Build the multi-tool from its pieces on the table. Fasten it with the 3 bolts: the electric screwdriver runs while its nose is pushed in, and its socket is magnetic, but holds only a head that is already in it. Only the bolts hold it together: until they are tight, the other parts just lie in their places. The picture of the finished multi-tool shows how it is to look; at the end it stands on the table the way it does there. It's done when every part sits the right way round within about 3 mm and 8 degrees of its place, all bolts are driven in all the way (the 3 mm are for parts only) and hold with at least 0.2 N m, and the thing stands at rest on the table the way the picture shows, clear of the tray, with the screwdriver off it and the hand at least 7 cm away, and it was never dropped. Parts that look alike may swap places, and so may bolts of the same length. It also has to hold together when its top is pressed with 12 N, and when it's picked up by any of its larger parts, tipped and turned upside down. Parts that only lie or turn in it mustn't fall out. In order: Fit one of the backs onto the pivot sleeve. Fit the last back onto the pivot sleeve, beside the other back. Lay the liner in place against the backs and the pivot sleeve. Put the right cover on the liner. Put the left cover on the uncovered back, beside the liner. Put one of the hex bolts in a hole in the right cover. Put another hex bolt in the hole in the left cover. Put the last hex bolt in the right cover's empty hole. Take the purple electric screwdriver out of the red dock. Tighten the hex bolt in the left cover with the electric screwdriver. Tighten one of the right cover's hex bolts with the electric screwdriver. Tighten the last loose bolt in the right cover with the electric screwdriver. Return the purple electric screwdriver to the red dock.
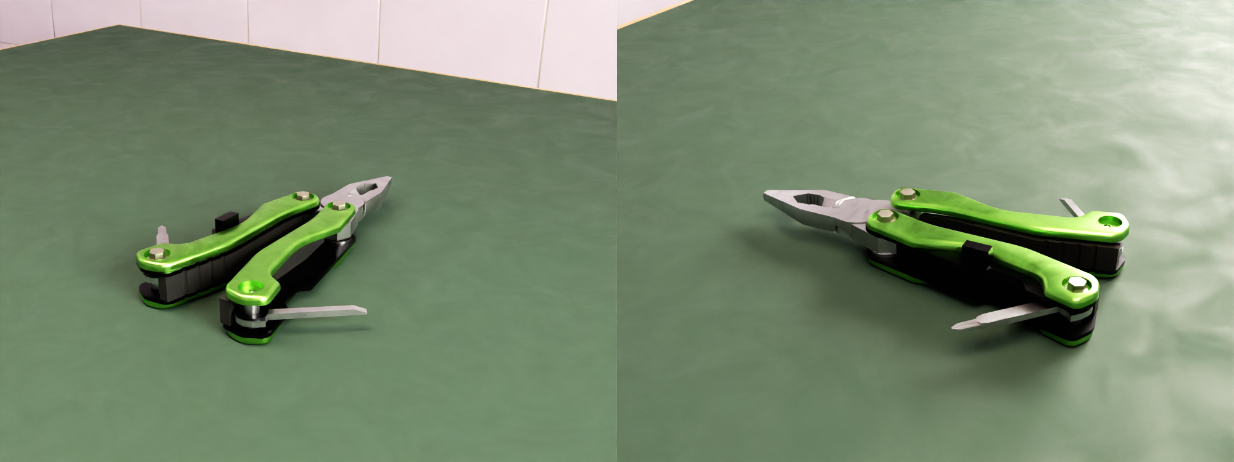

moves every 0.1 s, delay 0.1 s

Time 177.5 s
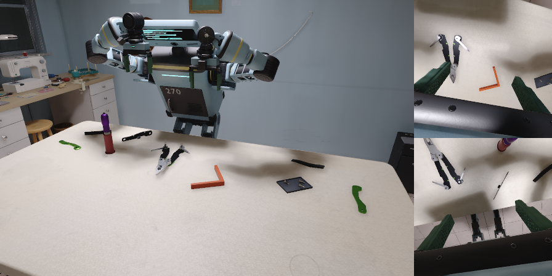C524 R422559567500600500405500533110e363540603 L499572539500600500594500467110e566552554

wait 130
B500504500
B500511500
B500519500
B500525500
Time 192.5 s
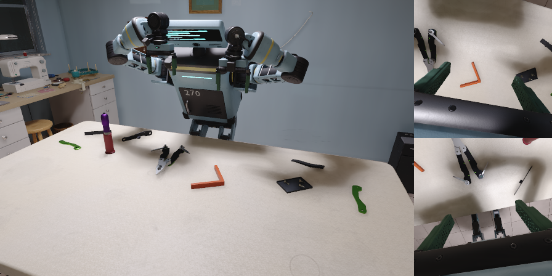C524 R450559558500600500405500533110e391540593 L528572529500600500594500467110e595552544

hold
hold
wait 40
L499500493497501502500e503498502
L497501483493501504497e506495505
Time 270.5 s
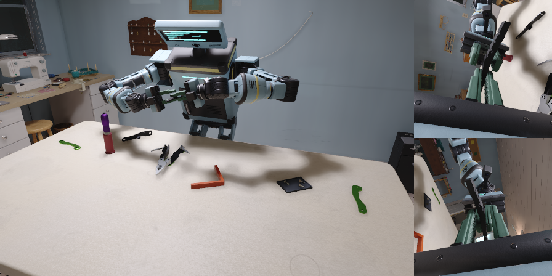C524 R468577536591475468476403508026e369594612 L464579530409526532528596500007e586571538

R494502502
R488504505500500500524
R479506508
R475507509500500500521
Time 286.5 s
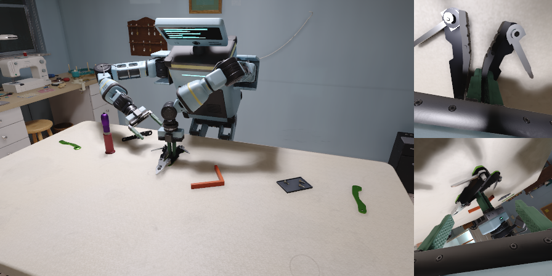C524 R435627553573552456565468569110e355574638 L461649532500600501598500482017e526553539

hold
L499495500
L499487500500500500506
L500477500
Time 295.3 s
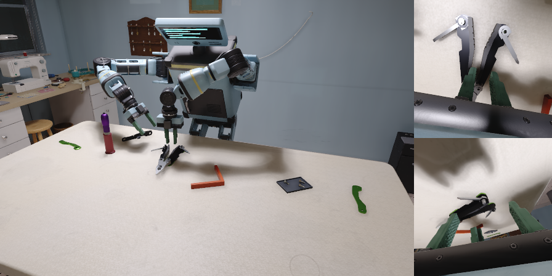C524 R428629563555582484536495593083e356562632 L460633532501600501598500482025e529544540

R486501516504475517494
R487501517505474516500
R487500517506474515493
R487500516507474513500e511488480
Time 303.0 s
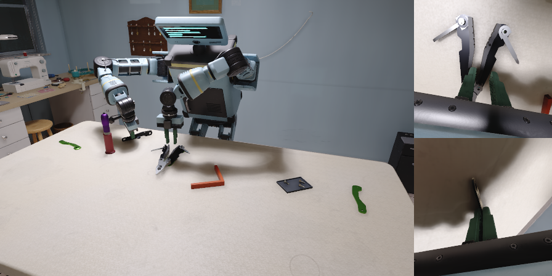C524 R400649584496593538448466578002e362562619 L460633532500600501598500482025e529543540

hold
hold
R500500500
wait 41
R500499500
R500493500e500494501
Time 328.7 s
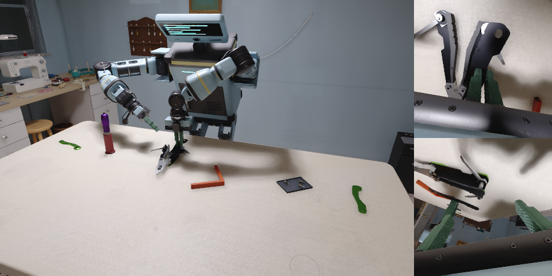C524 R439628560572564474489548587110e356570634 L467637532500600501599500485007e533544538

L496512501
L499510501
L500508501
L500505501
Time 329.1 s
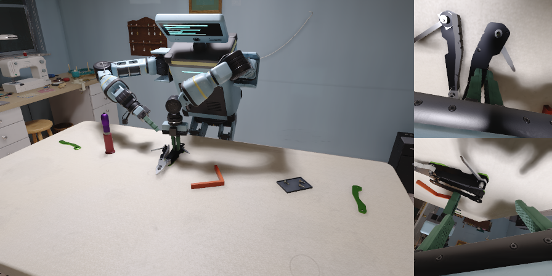C524 R439628560572564474489548587110e356570634 L465642532500600500599500485007e531547538

L500503500
hold
L499502499
L499503499
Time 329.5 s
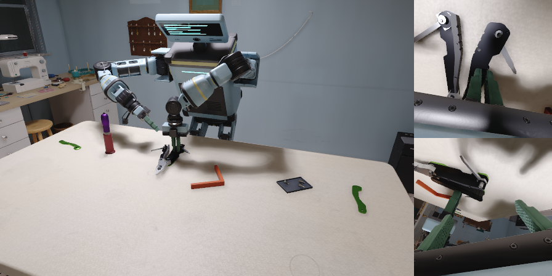C524 R439628560572564474489548587110e356570634 L465643532500600500599500485007e531547538

L499503498
L500503498
L501503498
L502503499
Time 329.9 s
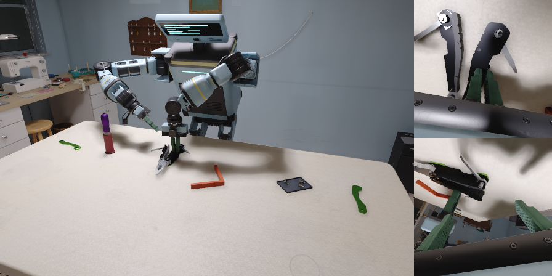C524 R439628560572564474489548587110e356570634 L465643532500600500599500485007e531548538

hold
L503503500
L503503501
L502503502
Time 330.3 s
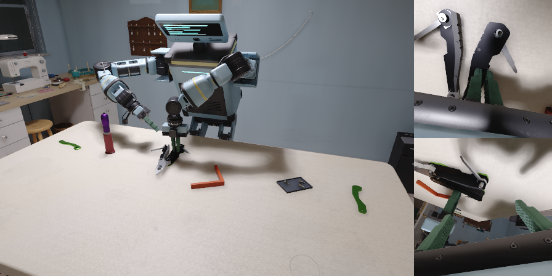C524 R439628560572564474489548587110e356570634 L465643532499600500599501485007e531547538

L501503501
L500503500
hold
L500505500
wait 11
L500503500
L500500501
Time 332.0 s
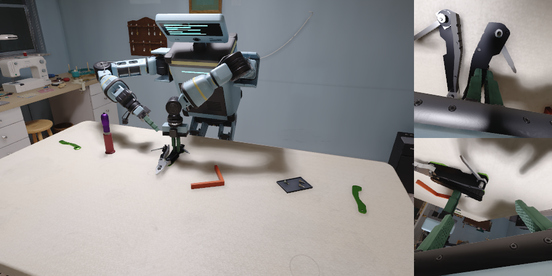C524 R439628560572564474489548587110e356570634 L466643532500600500599500485007e531548538

L500501502
L500502502
hold
L499502501
L498502500
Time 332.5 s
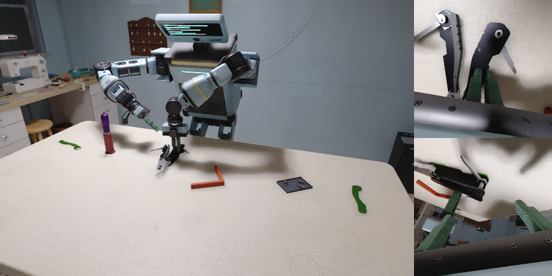C524 R439628560572564474489548587110e356570634 L466643532500600500599500485007e531548538

L498502499
hold
L499502498
L501502498
L502502498
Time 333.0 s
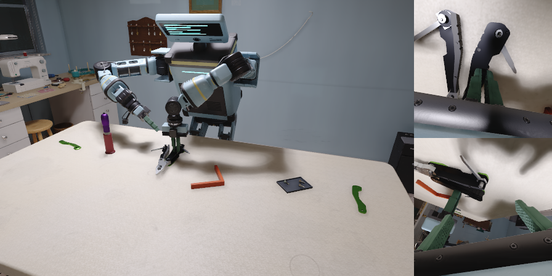C524 R439628560572564474489548587110e356570634 L465643532500600501599500485007e531548538

hold
L502502499
L502502500
L501502501
hold
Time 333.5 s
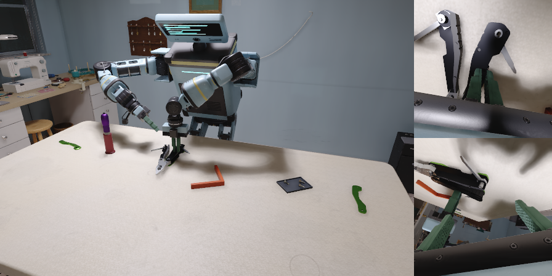C524 R439628560572564474489548587110e356570634 L466643532499600501599501485007e531548538

L500502500
L500503499
L500504499
hold
hold
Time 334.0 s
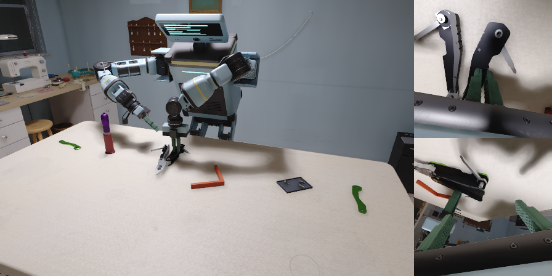C524 R439628560572564474489548587110e356570634 L466643532500600501599500485007e531548538

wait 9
L500503500
hold
L500502499
L501502499
L500502498
L499502499
hold
hold
hold
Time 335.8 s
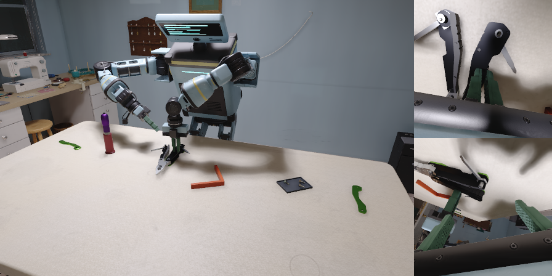C524 R439628560572564474489548587110e356570634 L466643532500600501599500485007e531548538

L498502500
L499502501
L500502501
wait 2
L501502502
L502502501
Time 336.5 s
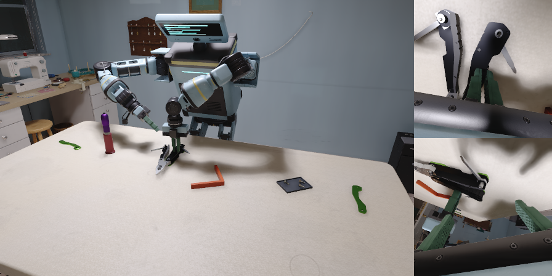C524 R439628560572564474489548587110e356570634 L466643532500600500599500485007e531548538

L502502500
hold
L501502500500500500500
L501502500
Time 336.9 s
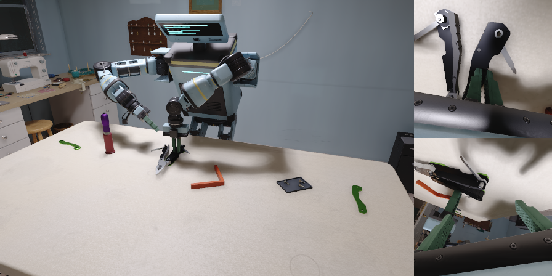C524 R439628560572564474489548587110e356570634 L466644532499600499599501484007e532548538

L501502500
L501503500501501499500
hold
L501504500500500500500
L500503500499500500500
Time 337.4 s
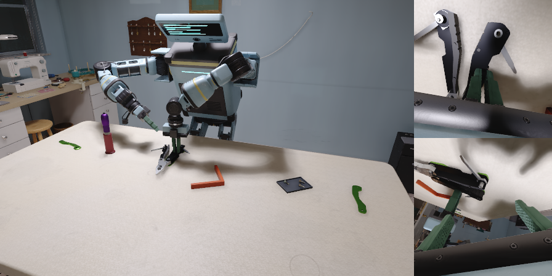C524 R439628560572564474489548587110e356570634 L466644532499600499599501484007e532548538

L500503499498499501500
hold
L500502499
hold
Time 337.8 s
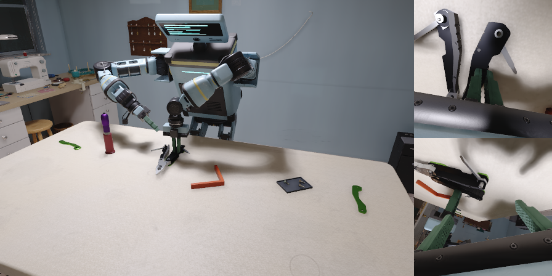C524 R439628560572564474489548587110e356570634 L466644532498600498599502484007e532547538

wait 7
L499502499
L499502500
hold
L500501501
L501502501
hold
L501502500
L502502500
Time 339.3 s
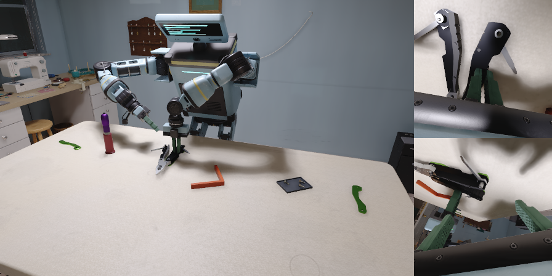C524 R439628560572564474489548587110e356570634 L466644532498600498599502484007e532547538

hold
L502502499
L502502498
L501502498
L501502497
L500502497
hold
L499502497
L498502497
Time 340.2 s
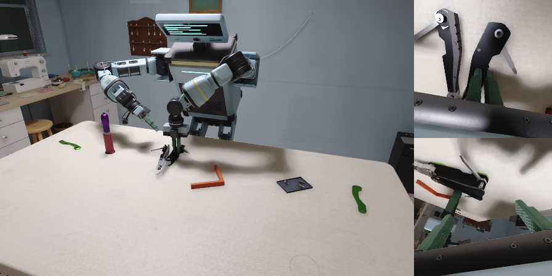C524 R439628560572564474489548587110e356570634 L466644532498600498599502484007e532547538

hold
L500500499
hold
L500501499500500500500
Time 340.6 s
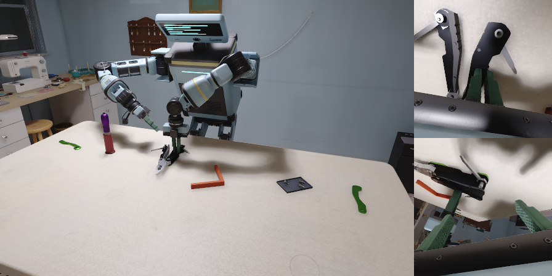C524 R439628560572564474489548587110e356570634 L466644532498600498599502484007e532547538

hold
hold
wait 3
L500500499500500500514
L500500499500500500507
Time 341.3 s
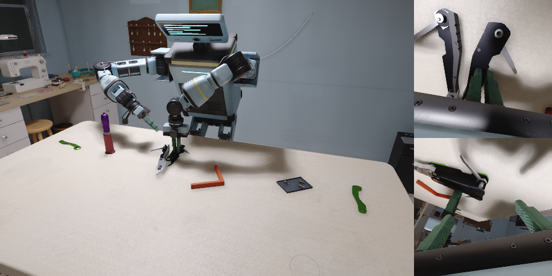C524 R439628560572564474489548587110e356570634 L466644532498600498599501484007e532547538

hold
L500494501
L500485501500500500506
L500475500
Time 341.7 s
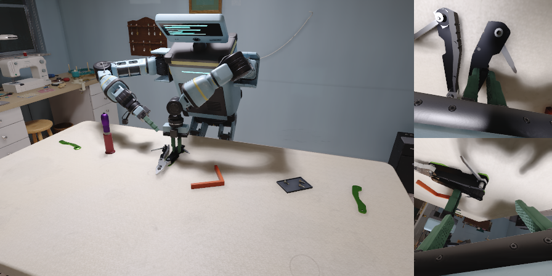C524 R439628560572564474489548587110e356570634 L466642532498600498599501484014e533546538

L500469500500500500504
L500470500
L500476501
L500486500
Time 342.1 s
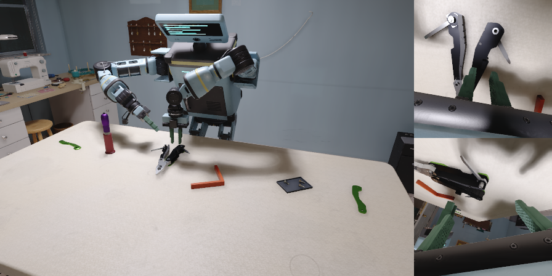C524 R439628560572564474489548587110e356570634 L466630532498600498599502484024e536539539

L500495500
hold
hold
hold
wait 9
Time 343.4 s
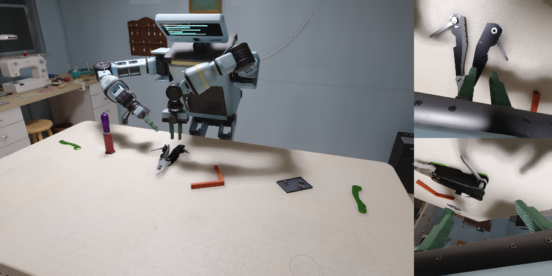C524 R439628560572564474489548587110e356570634 L466627532498600498599501484024e536539539

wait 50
R499500500500500500496
R493500503502501501500
R484500508504503502491
R471501515507505504500
R460502521510507507491
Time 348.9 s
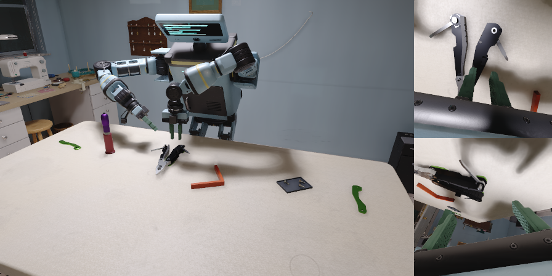C524 R434628563570567475491544590097e354569640 L466627532498600498599501484024e536539539

R455502523511508508500
R453501523512509508490
R452501524512510508500e497492533
R451502524511510508490 Le499497501
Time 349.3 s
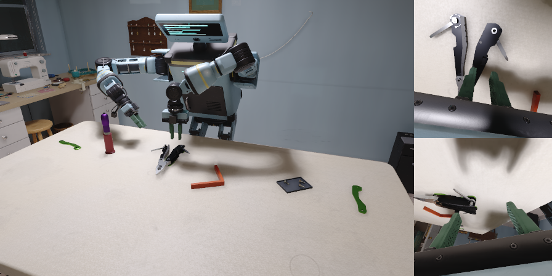C524 R415628573559578478499528596078e352565655 L466627532498600498599502484024e536539539

R449503522511510509500
R448503517511511509493
R447503512511512510500
R446502507510512510500
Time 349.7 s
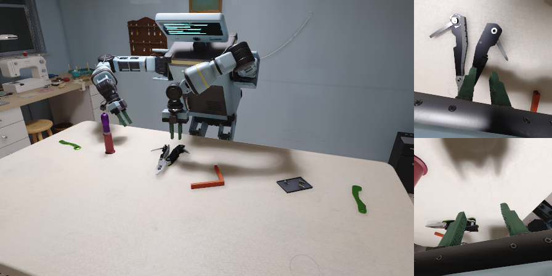C524 R393629582546587483513513598060e353564665 L466628532498600498599501484024e536538539

R446502500510512510500
R447501493510512511500
R448500486509513511500
R449500482507513511500
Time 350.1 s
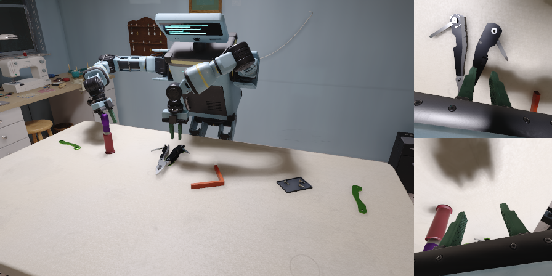C524 R370630581529595490529501596060e353563661 L466627532498600498599501484024e536538539

R450501480506512510500
R449501478506512510500e501492467
R448502477506512511500
R449502477505513512500
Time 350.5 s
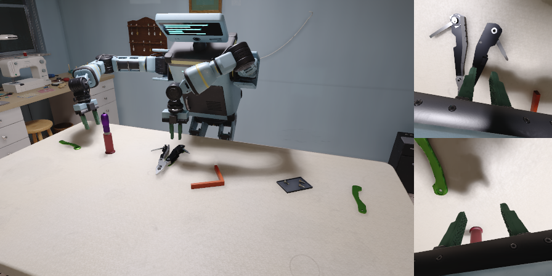C524 R348630573514599495547498588060e353561648 L466627532498600498599501484024e536538539

R457510480504511510500
R466518484503509509500
R480521489
R491519494
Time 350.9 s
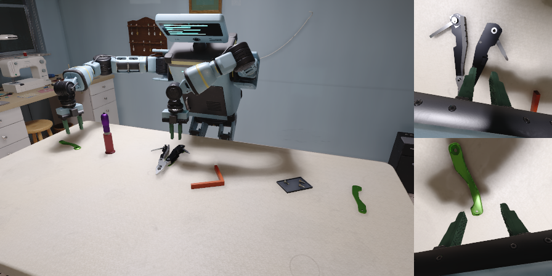C524 R331635566501600500560500580060e355563636 L466627532498600498599501484024e536538539

R497512498500500501500
hold
hold
hold
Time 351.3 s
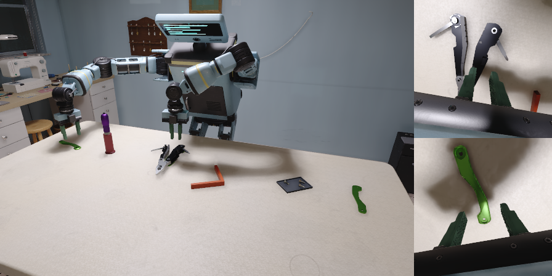C524 R330639565500600500560500580060e356564634 L466627532498600498599501484024e536538539

hold
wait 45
R500502500500500500492
R501506500
R501511500500501500482
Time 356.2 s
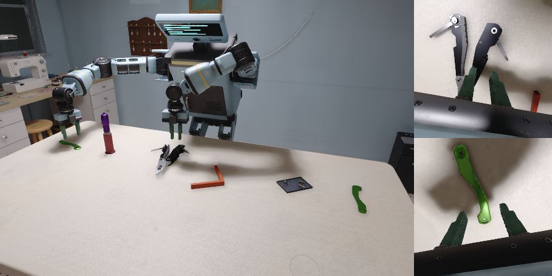C524 R330640565500600500560500580052e356564634 L466627532498600498599501484024e536538539

R501516499
R501519499500500500497
R501518500
R500516501500500500497
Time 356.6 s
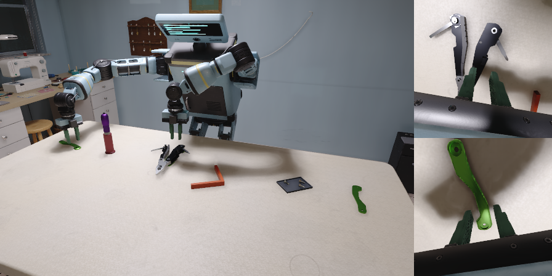C524 R331648565500600500560500580037e356568632 L466627532498600498599501484024e536538539

R499513500
R500510500
hold
R500501500
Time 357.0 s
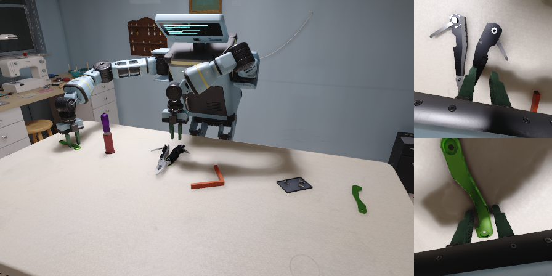C524 R330652565500600500561500580034e357570631 L466627532498600498599501484024e536538539

hold
R500500500500500500466
hold
R500500500
hold
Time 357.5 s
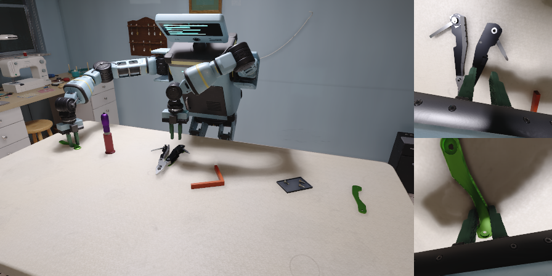C524 R330652565500600500561500580022e357570631 L466627532498600498599501484024e536538539

hold
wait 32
R500499500 L500500500500500500505
R500493500 L503501500502498503500
R500484500 L507501499506495506519
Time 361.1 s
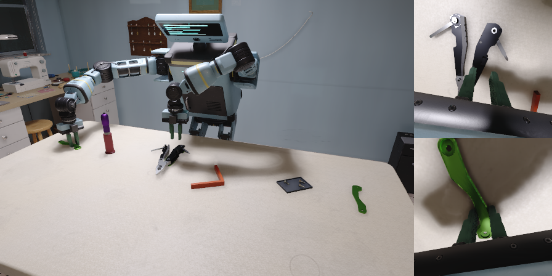C524 R330652565500600500561500580021e357569632 L466627532498600498599502484029e537539539

R504470501e497483509 L513503499511490510500
R509459504 L518504499515486513516
R520461512500493500500 L521504499518484515500
R531471520500485500500 L522502498521483515517
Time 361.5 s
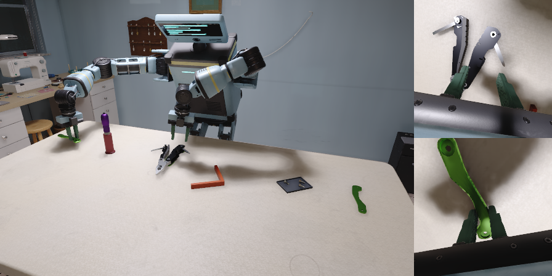C524 R333638566499600500560501580021e355562639 L472629531481597514598519503059e556546535

R538483525500482500500 L522503497522484514500e550530499
R542491526500481500500 L522503497523485513517
R543495527501481499500 L522502497524486512500
R542496529501482499500 L524503498525487511516
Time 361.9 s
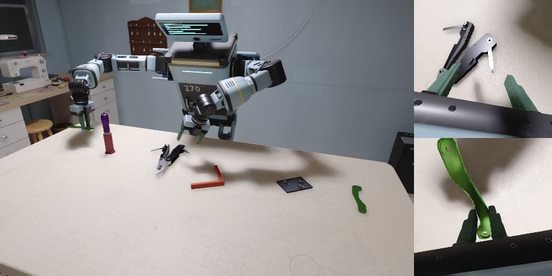C524 R350631576499600499536502593021e353560653 L482630530456582537588532535090e576560535

R542494529500482499500 L523501497525488510500
R543493529500481500500 L522500497525489508507
R544493528501481500500 L517500498520492506500
R546493527501481500500 L512501499514495505500
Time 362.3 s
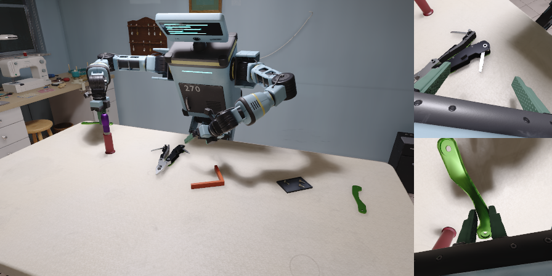C524 R368628589499600499509502600021e353562664 L491630529438558553576525560110e586572539

R547493522501480499500 L505500499
R549494515501480499500
R550495505500481499500
R550496496500482500500e499488464
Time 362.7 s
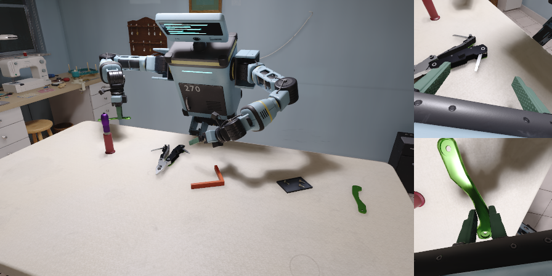C524 R389625597499600499480501598021e353561662 L493630529435551556573523564110e587574540

R548497486500484500500 L500500500501500500500
R546499478500485500500e506484442
R543500474501487499500
R540499471500488499500e516488442 L500500500
